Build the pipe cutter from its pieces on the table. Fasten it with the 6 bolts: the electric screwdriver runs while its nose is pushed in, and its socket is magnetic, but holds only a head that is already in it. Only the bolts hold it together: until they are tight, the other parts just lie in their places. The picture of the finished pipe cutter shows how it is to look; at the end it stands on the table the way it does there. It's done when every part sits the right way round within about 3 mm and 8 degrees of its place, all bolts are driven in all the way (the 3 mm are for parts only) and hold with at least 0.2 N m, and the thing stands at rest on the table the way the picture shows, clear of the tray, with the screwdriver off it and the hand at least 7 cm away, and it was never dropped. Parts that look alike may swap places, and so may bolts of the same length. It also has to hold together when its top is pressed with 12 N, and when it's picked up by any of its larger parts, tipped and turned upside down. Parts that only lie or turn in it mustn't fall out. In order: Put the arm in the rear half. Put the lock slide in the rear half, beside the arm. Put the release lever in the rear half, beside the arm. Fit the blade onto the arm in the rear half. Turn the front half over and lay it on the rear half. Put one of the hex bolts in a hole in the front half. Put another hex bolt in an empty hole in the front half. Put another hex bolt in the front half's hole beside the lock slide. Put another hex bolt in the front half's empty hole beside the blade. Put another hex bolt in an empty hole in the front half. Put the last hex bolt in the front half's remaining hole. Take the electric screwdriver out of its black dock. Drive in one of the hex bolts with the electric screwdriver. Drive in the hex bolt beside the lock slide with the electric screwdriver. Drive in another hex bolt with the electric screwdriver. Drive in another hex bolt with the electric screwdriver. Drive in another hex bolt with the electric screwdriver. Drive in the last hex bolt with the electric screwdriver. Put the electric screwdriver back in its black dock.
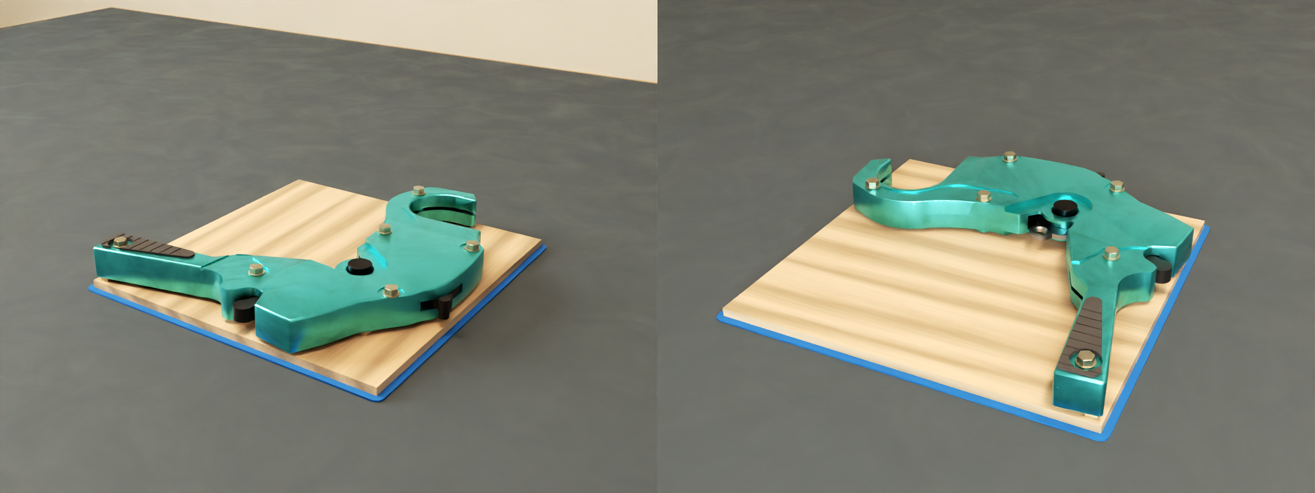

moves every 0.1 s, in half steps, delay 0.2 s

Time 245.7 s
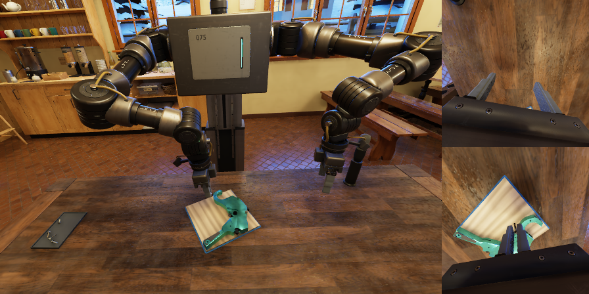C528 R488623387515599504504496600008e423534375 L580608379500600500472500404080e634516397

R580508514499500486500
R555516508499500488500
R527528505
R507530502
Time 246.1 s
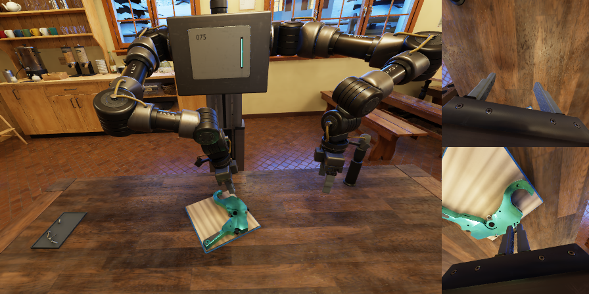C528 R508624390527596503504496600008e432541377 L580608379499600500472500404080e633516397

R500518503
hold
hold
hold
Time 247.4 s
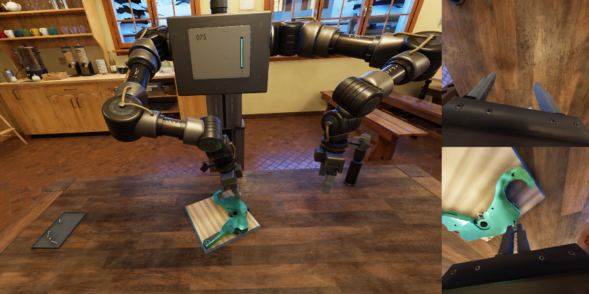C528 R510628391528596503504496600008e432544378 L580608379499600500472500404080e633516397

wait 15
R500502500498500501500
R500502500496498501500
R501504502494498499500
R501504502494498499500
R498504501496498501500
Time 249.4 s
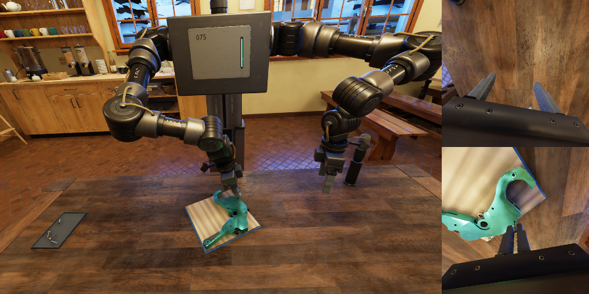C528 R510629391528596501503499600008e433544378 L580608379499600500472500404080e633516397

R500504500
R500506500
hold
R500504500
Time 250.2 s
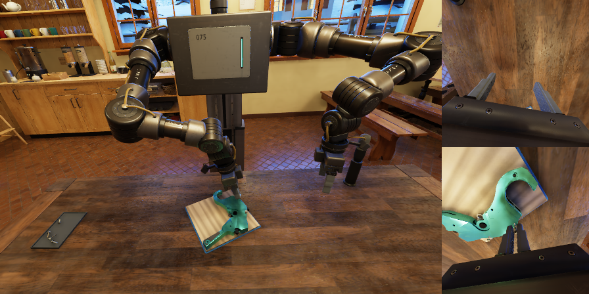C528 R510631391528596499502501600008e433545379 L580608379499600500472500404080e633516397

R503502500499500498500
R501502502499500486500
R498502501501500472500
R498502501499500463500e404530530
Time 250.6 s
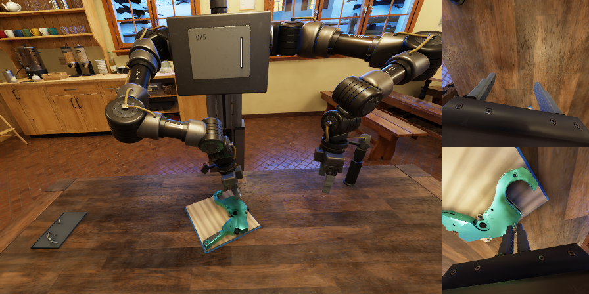C528 R510631391531595498502501600008e431546379 L580608379499600500472500404080e633516397

R497502502497500461500
R497502502499500463500
R497502502500500464500
R498500501499500473500
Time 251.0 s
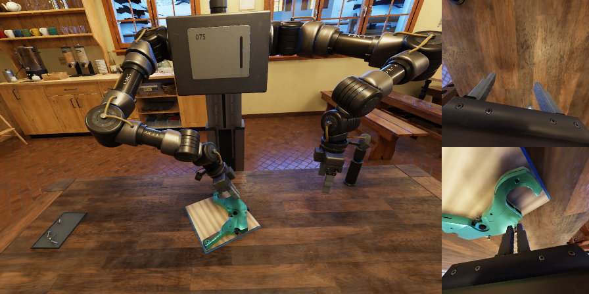C528 R509631391555583498502501600008e411553387 L580608379500600500472500404080e633516397

R500500503
hold
hold
hold
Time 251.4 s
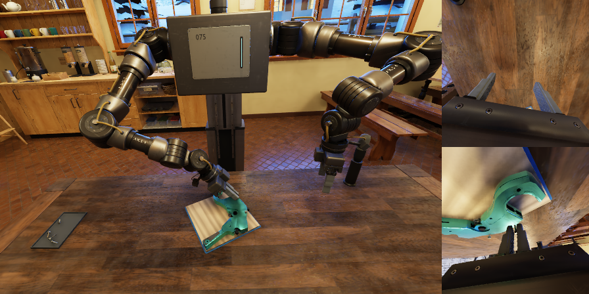C528 R509631391565576497502501600008e404557392 L580608379500600500472500404080e634516397

hold
hold
hold
hold
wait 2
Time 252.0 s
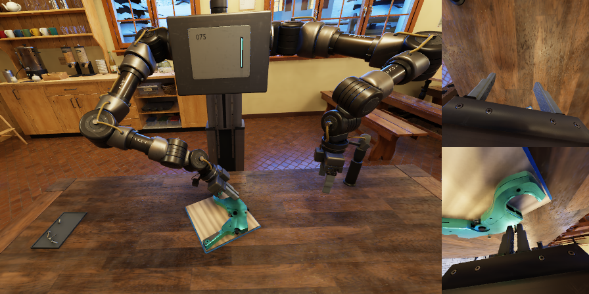C528 R509631391565576497503501600008e404557392 L580608379499600500472500404080e633516397

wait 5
R501500502500498500514
R501500502500498500505
hold
hold
hold
hold
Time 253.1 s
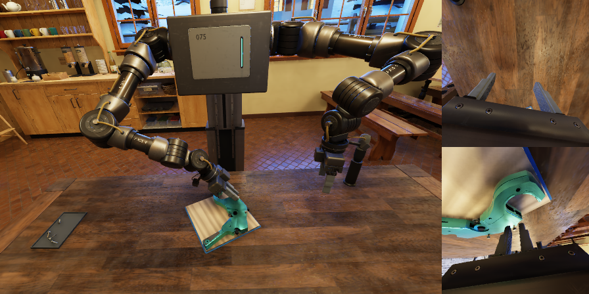C528 R509631391565576498502501600013e405557392 L580608379499600500472500404080e633516397

hold
hold
R497496500
R491488502
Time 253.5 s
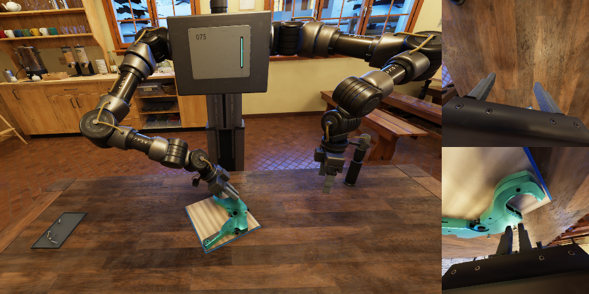C528 R509631391565576498502501600013e405557392 L580608379499600500472500404080e633516397

R486476501500500500504
R487462500
R487456500500500500507
R490462500
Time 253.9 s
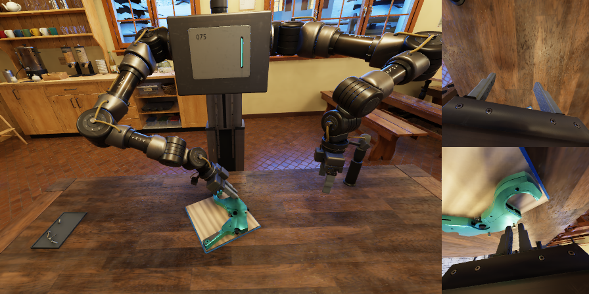C528 R507628391565576498502501600015e402554391 L580608379499600500472500404080e633516397

R493472501
Re497486492
R498496501
hold
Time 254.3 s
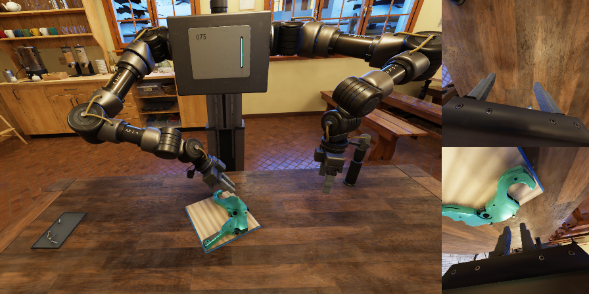C528 R505621391565576498502501600020e399550389 L580608379499600500472500404080e633516397

hold
hold
hold
hold
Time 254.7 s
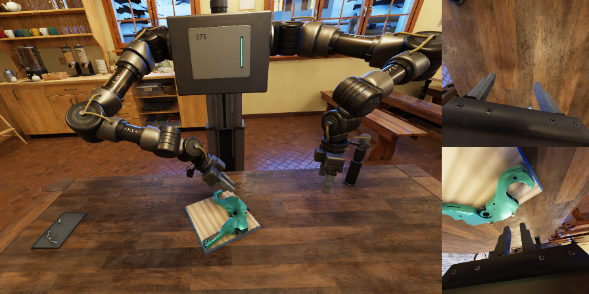C528 R505620391565576498502501600020e399550389 L580608379499600500472500404080e633516397

hold
hold
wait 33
R492500499498498501500
R469500494490494503500
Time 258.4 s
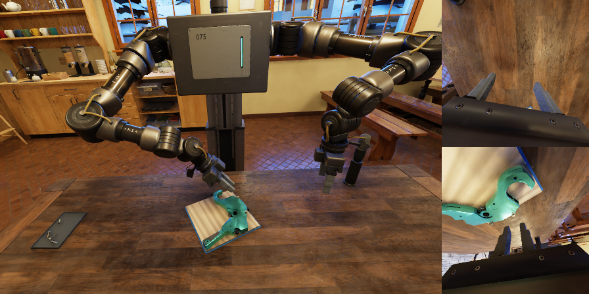C528 R505620391565576498502501600020e399550389 L580608379499600500472500404080e633516397

R442500487481486505500
R415502486473480508500
R400502482469476509500
R393502480467474510500e421462532
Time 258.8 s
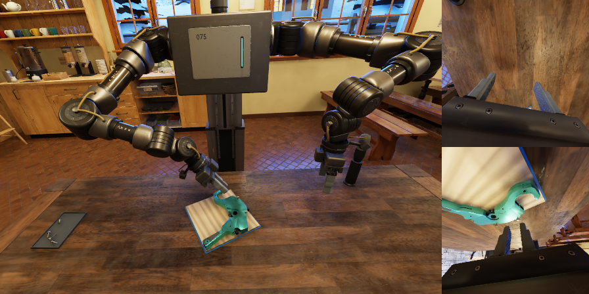C528 R494621389562578494492514599020e390546392 L580608379499600500472500404080e633516397

R393504480467474513500
R392506483467474513500
R391506481468472515500
R392504483468472515500
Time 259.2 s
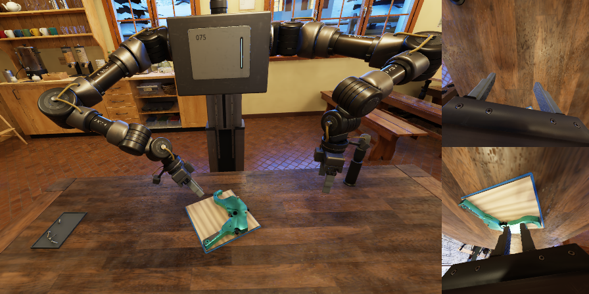C528 R471621384557581486472535589020e373539400 L580608379499600500472500404080e634516397

R394504482470472516500e442462549
R395506483472474517500
R397504479471474518500
R394504482471472518500
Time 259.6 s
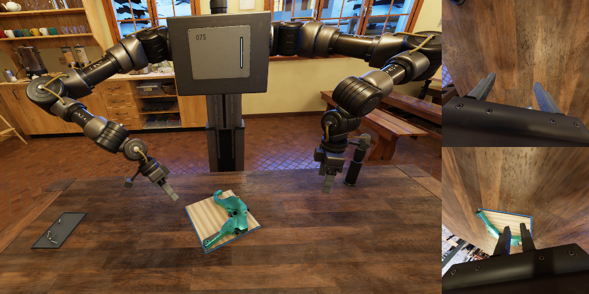C528 R448622380552583479450549572020e361531410 L580608379499600500472500404080e634516397

R392502483471472518500e460466549
R391502481472472519500
R391500479473472521500
R394500479475472523500
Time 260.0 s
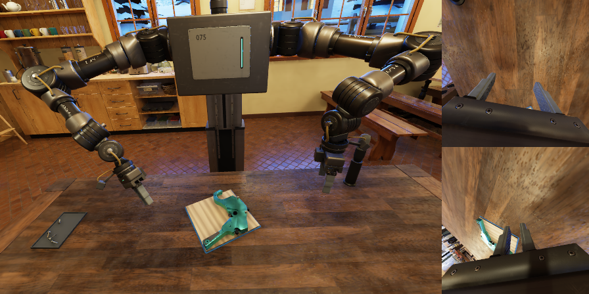C528 R425623376546584471431554548020e352525421 L580608379500600500472500404080e634516397

R394500479475472523500
R395502481476472521500
R392502483477472523500
R391502484477472526500e487480528
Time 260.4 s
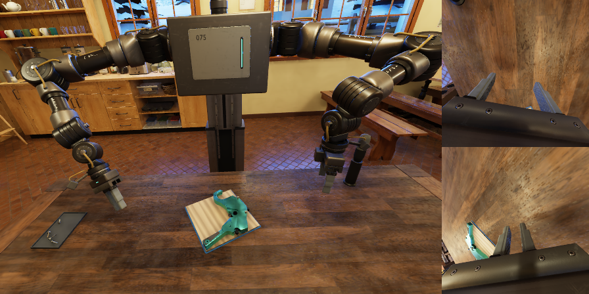C528 R402623371540585464415549522020e346520431 L580608379499600500472500404080e634516397

R389502485477472526500
R392502483477472526500
R394504485480472526500
R395502483480472526500
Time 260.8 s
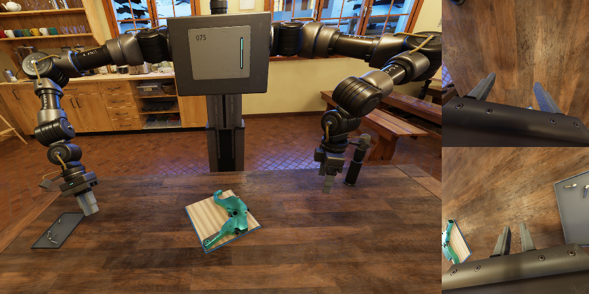C528 R382623368533585458407536499020e344517435 L580608379499600500472500404080e634516397

R394502482481474528500
R394502482479474529500
R405510483483476526503e506506488
R424530488487480523500
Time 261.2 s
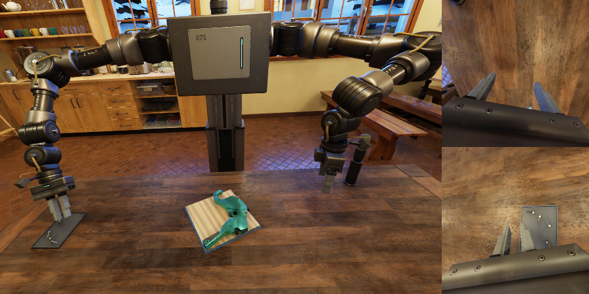C528 R357624363525583451405513472020e343517438 L580608379499600500472500404080e634516397

R451546490491488515506
R478552495
R498540497
R502520499500500500500
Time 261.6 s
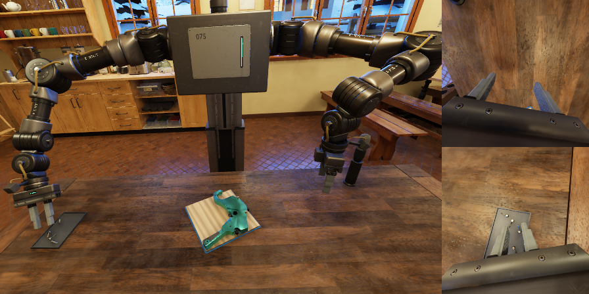C528 R345632361522582447408500462026e347524433 L580608379500600500472500404080e633516397

hold
R503500500
hold
R500500500
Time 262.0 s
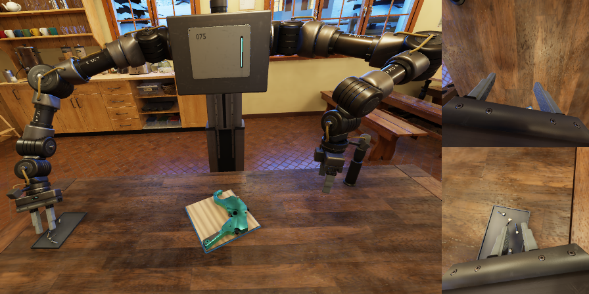C528 R345635361522582447408500462026e348526432 L580608379499600500472500404080e633516397

hold
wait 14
R500502500500498500487
R499506498500496500500
R499508498500496500486
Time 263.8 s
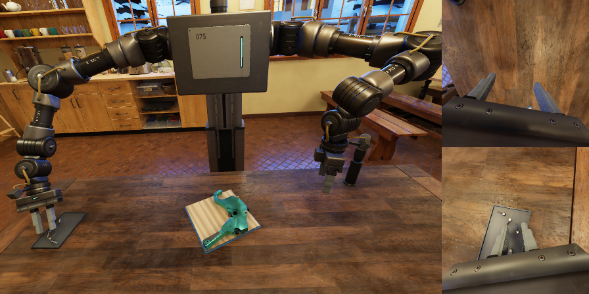C528 R345635360522582448408500461026e348526431 L580608379499600500472500404080e633516397

R499510498500496500500
R500510500
R500512500
R500510500
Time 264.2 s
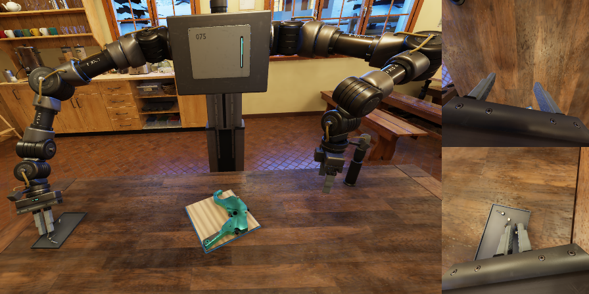C528 R345637360523582448409500459012e349528430 L580608379500600500472500404080e633516397

hold
hold
R500500500501500502488
hold
R500500500500500500500
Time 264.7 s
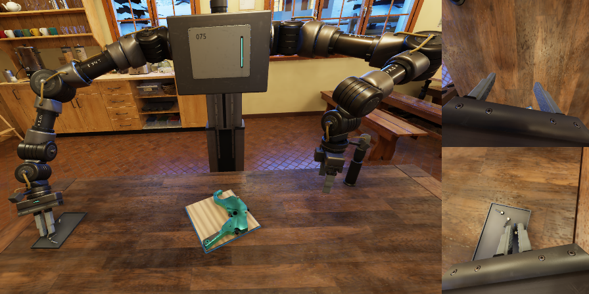C528 R345638360523582448409500459012e349529430 L580608379499600500472500404080e633516397

hold
hold
hold
hold
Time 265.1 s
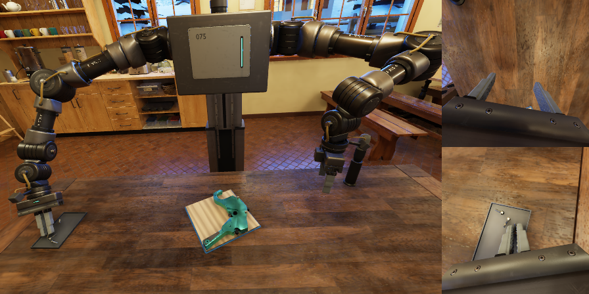C528 R345638360523582448409500459008e349529430 L580608379499600500472500404080e633516397

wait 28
R501492502
R500470503
R506450501502502499500
R524440499505506496500
R550448499509510493500
R579470496516514488500
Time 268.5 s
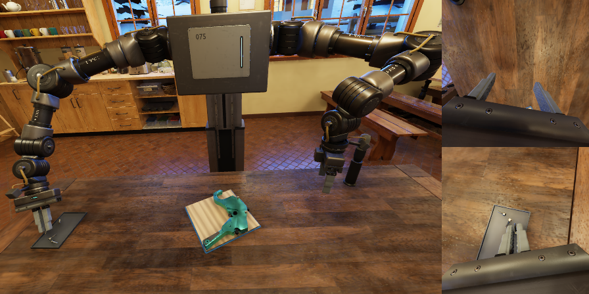C528 R346631360523583449408501460008e346521433 L580608379500600500472500404080e633516397

R597492494520518484500
R606500495522522483500
R607500497522522483500e511496466
R607500500522522485500
